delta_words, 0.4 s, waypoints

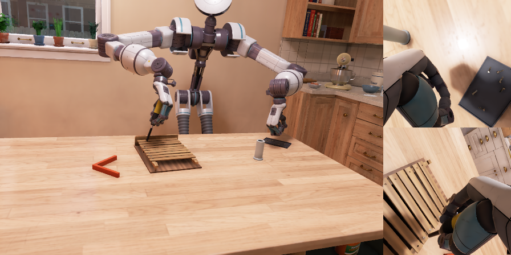R -140 377 1335, -41 90 -14, 54 12 -83, 20, tips 21 39 153, 33 78 155, 8 80 154. L 518 451 1527, 62 76 21, 59 -63 50, 0, tips 24 -50 133, 28 -65 135, 9 -56 79. Base. Camera 539, 2 29 96, 100 -8 0

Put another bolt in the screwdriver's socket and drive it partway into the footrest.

R right 66 up 55 away 1 tipaway 2 cw 5 tipright 4 close 15t500524492i499491498m500487495 L left 15 up 18 near 16 tipnear 10 ccw 2 tipright 14t500496498i500503499m500500500
